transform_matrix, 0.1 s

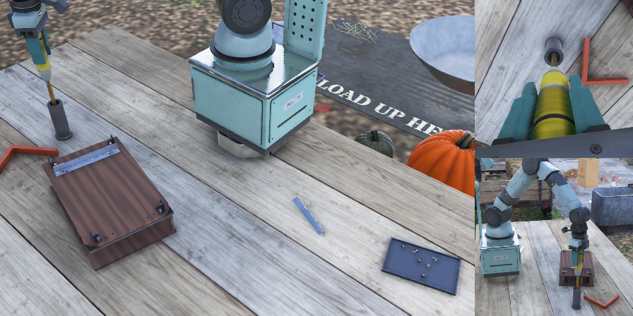R 341 -393 255, 0 0 -100, 73 68 0, 36. Camera 835 708 871, -56 -51 -66, -67 75 -1
matrix: -0.684 0.729 0.001 0.341 0.729 0.684 0.000 -0.393 0.000 0.001 -1.000 0.255; gripper: 0.036

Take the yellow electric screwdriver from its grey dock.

matrix: -0.685 0.729 0.000 0.347 0.729 0.685 0.001 -0.382 0.001 0.000 -1.000 0.291; gripper: 0.000
